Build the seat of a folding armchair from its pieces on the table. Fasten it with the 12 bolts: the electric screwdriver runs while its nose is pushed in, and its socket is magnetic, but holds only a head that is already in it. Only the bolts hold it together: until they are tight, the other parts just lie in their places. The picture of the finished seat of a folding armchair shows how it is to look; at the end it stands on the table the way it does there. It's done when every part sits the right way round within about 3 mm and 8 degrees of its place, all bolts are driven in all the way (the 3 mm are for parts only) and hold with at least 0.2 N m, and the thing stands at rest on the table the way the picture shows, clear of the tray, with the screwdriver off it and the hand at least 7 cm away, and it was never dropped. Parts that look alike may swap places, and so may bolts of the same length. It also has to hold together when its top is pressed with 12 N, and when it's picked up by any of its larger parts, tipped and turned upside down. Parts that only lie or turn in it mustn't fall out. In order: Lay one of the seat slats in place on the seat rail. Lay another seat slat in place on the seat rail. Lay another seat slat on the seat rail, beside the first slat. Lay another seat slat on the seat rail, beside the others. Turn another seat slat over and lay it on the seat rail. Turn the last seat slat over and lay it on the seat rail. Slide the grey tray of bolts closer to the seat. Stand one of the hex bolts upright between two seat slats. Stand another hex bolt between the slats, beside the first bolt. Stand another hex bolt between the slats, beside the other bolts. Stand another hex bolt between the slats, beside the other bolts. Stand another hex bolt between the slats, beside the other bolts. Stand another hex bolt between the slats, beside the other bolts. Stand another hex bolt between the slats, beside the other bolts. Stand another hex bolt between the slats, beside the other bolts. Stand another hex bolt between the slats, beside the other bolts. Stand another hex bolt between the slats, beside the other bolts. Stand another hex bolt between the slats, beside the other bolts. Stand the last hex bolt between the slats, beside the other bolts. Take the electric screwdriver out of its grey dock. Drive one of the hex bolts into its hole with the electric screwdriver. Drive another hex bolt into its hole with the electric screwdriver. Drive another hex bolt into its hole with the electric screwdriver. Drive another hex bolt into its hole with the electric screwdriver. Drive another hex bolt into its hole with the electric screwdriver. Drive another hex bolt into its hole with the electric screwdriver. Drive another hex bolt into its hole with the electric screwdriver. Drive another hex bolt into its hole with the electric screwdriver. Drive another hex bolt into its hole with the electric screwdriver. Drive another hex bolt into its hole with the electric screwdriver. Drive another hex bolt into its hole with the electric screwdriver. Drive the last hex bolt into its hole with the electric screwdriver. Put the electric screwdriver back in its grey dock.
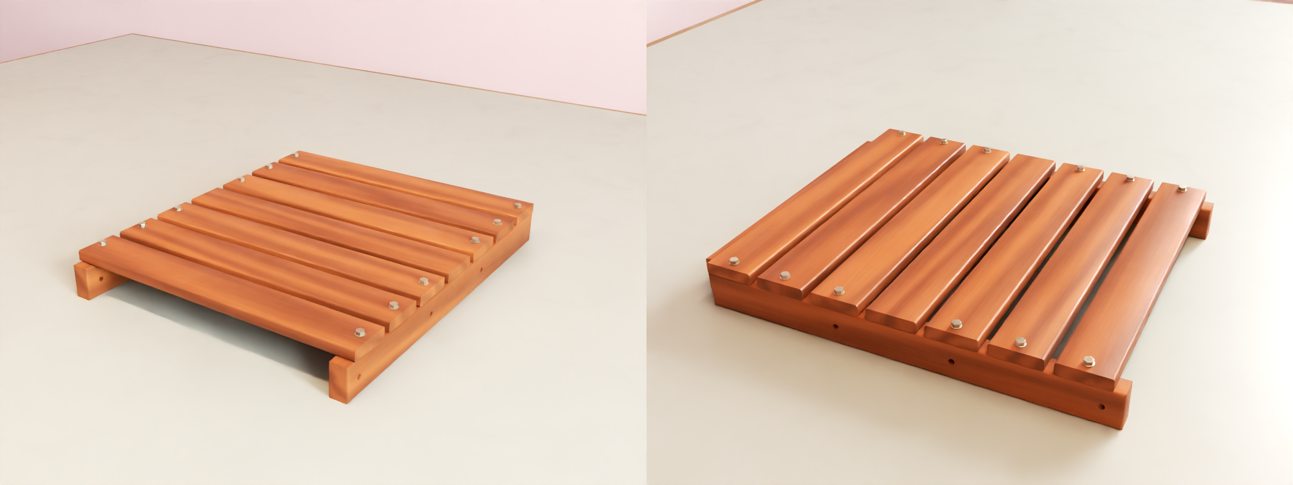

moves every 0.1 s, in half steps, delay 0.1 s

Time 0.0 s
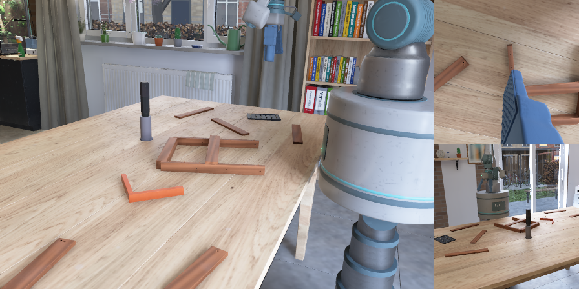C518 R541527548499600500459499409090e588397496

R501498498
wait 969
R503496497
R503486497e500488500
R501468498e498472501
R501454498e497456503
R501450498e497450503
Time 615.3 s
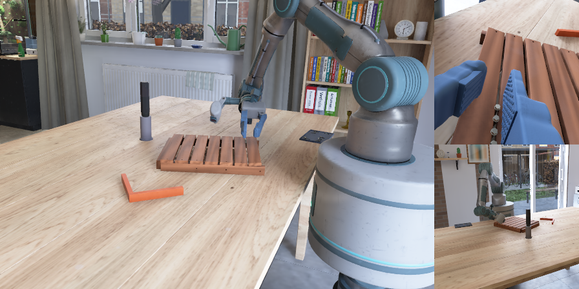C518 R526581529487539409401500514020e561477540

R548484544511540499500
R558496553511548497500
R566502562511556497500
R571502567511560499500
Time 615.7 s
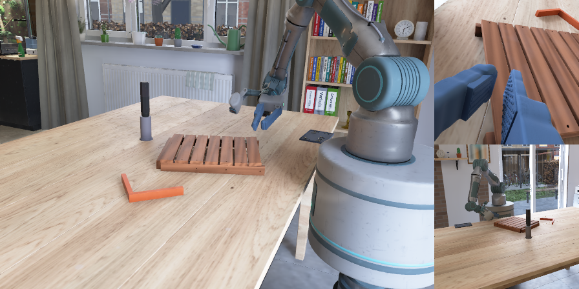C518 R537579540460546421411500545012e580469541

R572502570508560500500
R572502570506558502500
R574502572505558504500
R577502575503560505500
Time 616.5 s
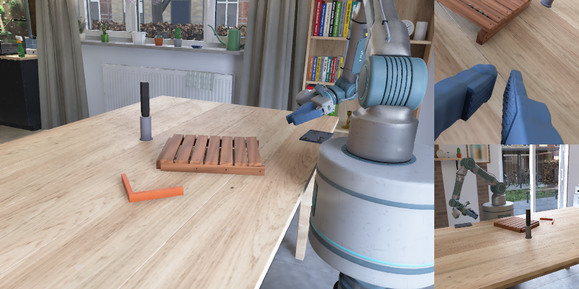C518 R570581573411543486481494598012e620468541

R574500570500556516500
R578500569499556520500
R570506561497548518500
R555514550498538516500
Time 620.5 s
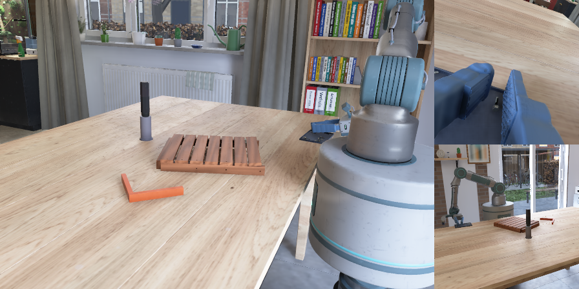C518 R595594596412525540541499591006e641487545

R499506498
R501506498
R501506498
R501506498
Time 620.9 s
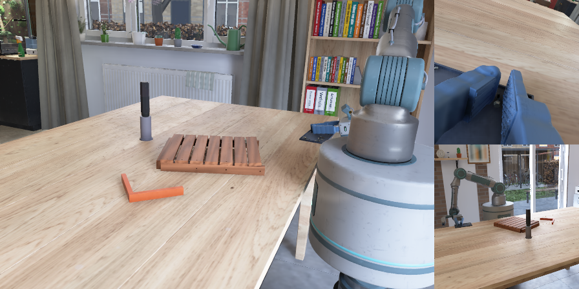C518 R595595596412525540541499591008e641489546

hold
R501498498
hold
hold
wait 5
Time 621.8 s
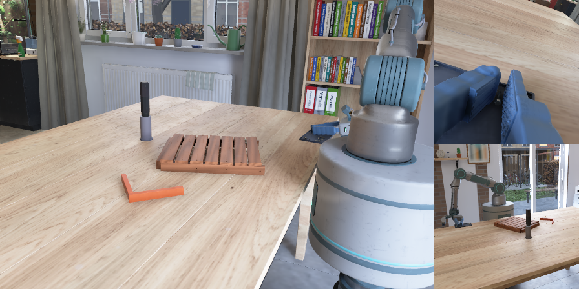C518 R595596596412525540541499591008e641489546

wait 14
R501498498500500500503
R500498500500500500503
R501500498500500500503
R501500498500500500496
hold
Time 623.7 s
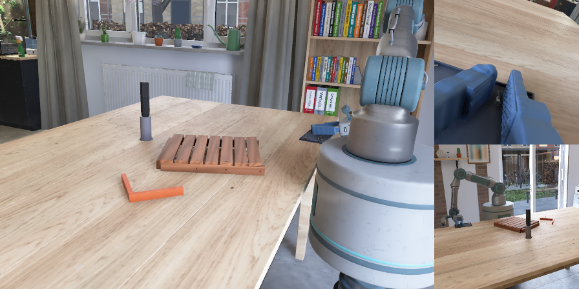C518 R595596596412524540541499591012e641489546

hold
hold
hold
hold
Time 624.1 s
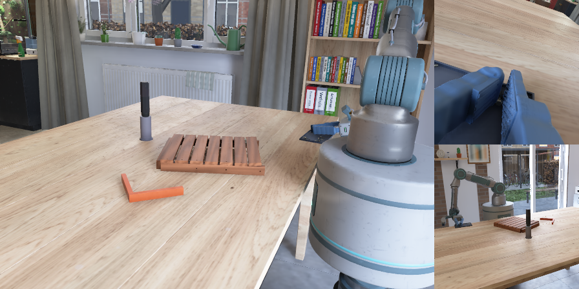C518 R595596596412524540541500591005e641489546

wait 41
R499498498
R499490498
R499478498501500498500
R499462498
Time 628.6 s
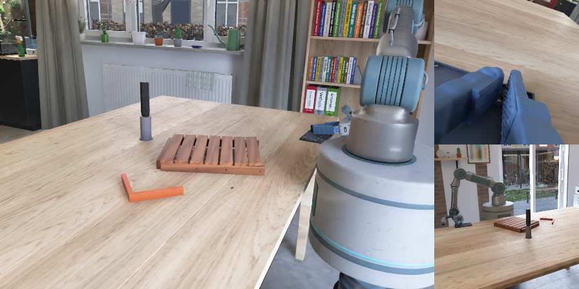C518 R595595596412524540541500591005e641487545

R494454490501494498500
R484450481500488494500
R471456469501480490500
R454466454501470488500
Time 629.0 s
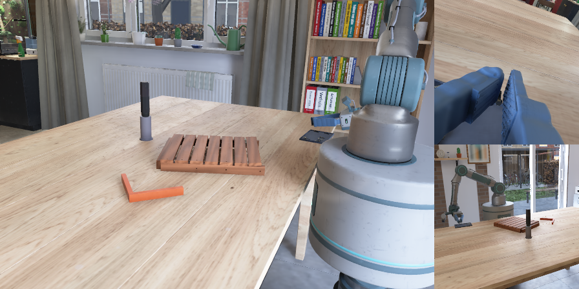C518 R592585593411528535536498593005e636477541

R441478442502460486500
R428490428503448482500
R422498421503442480500
R422498421503442482500
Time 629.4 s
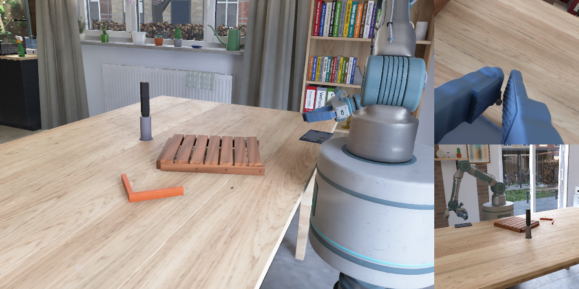C518 R579582580408538506504494600005e625469540

R424496421502442486500
R424494421499440487500
R426492422499440489500
R429494425500440494500
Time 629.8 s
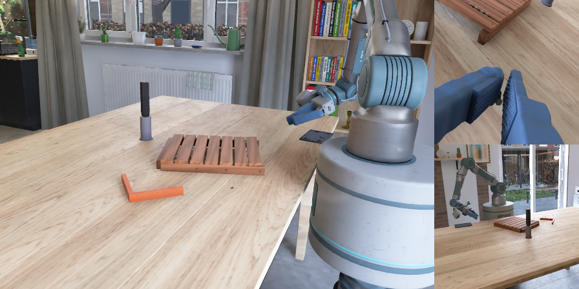C518 R561581563418548468460495592005e607466541

R433496428497442495500
R433496428495444496500
R431494425494442498500
R430494423493440502500
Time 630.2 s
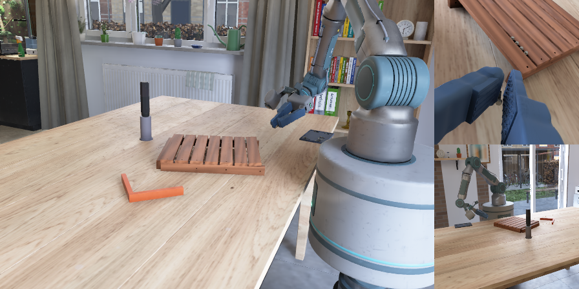C518 R546581548442549435425499566005e587467541

R430496423491442504500
R435498426489446503500
R443500435489452503500
R455506446489460503500
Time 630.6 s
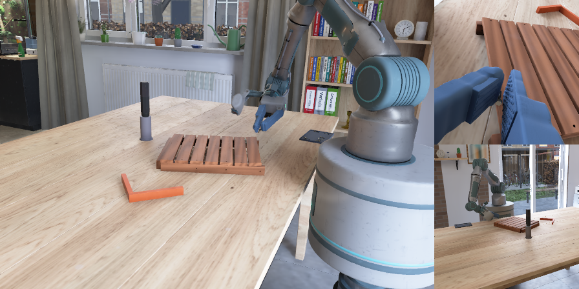C518 R531580532474544414404500529005e565474539

R466512459491470504500
R476516473493480502500
R488516484496490501500
R496514493
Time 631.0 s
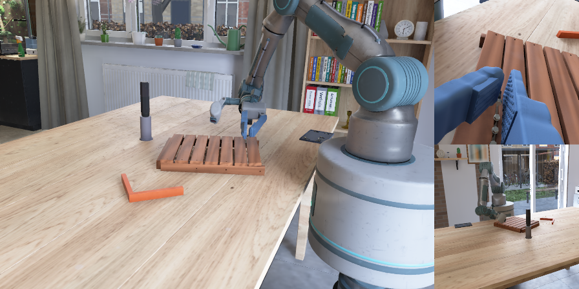C518 R524584524493538408400500508005e555481538

R501506498499500502500
hold
hold
hold
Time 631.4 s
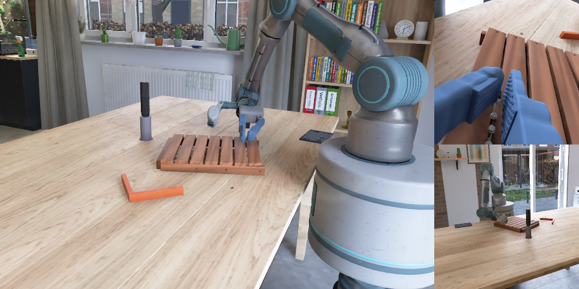C518 R524585524493537407400499507005e555482539

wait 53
R501502496
R501508496
R501508496
R503506497
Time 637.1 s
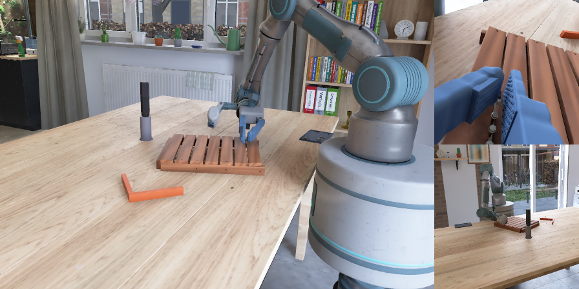C518 R524587523493537407400499507005e554483539

hold
R501498498502500501503
hold
R501498498
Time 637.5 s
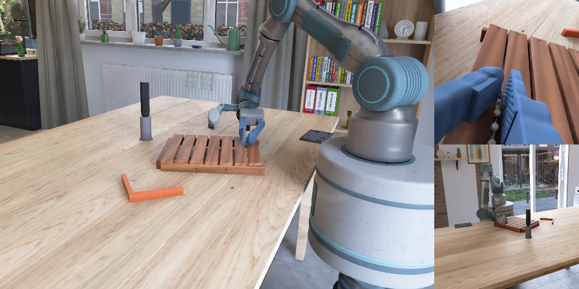C518 R524587523493538408400499507007e554483539

R501496498
R501492498
R501488496
R501488496500500500514
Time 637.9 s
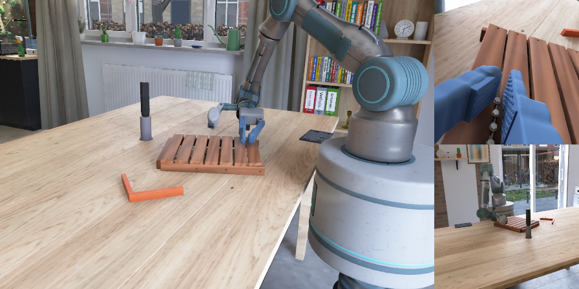C518 R524586523493538408400499507008e555482539

R501490498
hold
hold
hold
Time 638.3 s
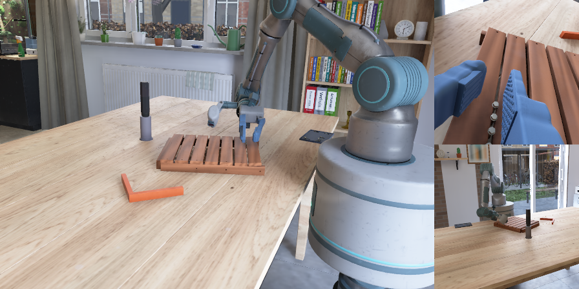C518 R524585523493538408400499507022e555481539

hold
hold
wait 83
R502492499
R504484501501502498500
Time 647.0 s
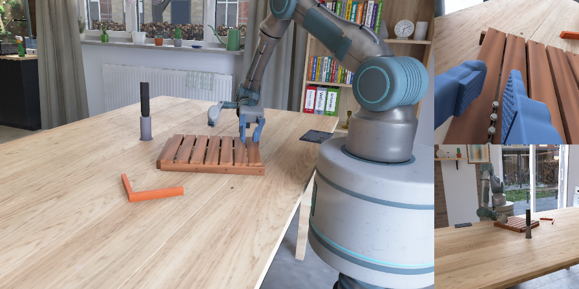C518 R524585523493538408400499507022e555481538

R511478507503506497500
R519474514507512496487
R535476524512520493500
R548478536516530488500
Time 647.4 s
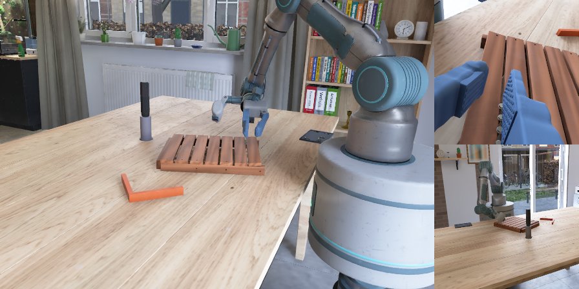C518 R528580527486543411401502517010e562474538

R561486548519540484500
R571494559521548483500
R574502564521552485500
R574504564520550487500
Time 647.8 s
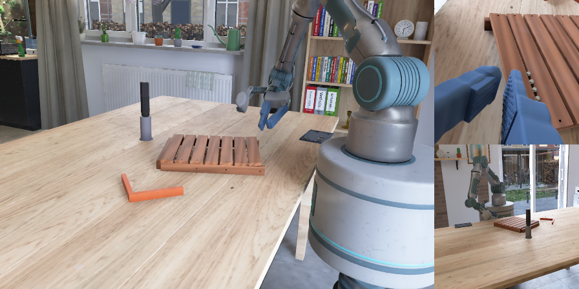C518 R543579540463557427414509550008e580463536

R574504564518550488500
R574504564515552490500
R579506567513556491500
R582504570512558493500
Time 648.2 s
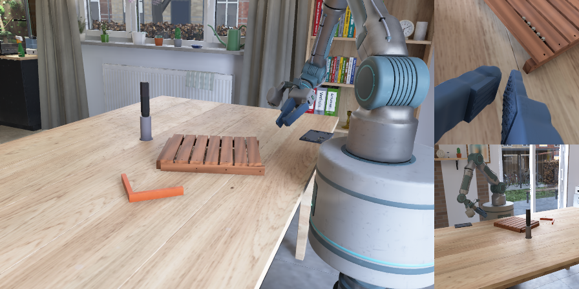C518 R559581555443567453442507581008e598457534

R581504568511558497500
R576502564511556499500
R577502567508558502500
R582500570507560506500
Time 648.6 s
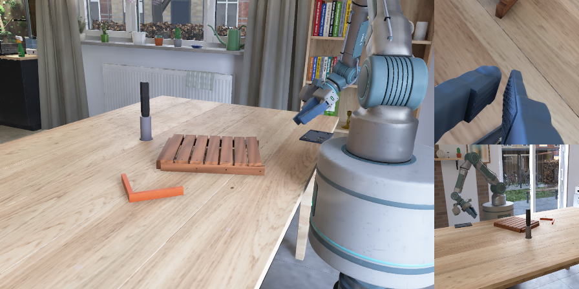C518 R577582570429569486482502598008e614455531

R583498566508558510500
R580496563507554512500
R574498562506552514500
R568502560504550516500
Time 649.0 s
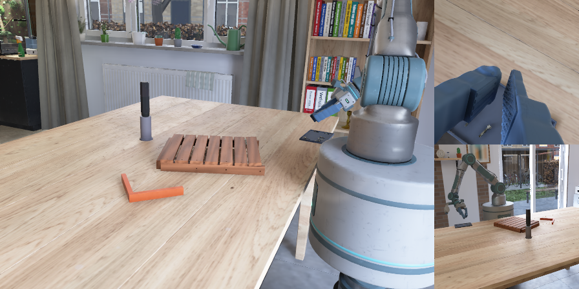C518 R595582585425563520524499597008e627458529

R562508554504544516500
R554516546505536514500
R537526531504526509500
R519532520503516505500
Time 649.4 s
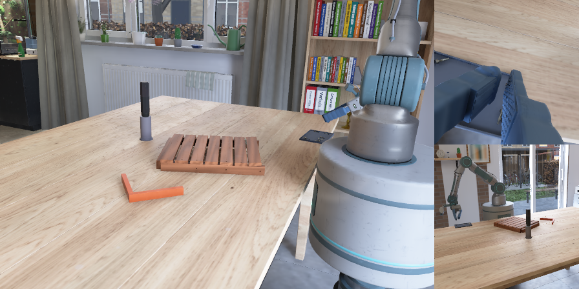C518 R607586594427555541549501587008e636464531

R508532508
R501530502502502501500
R498520499
R499510498
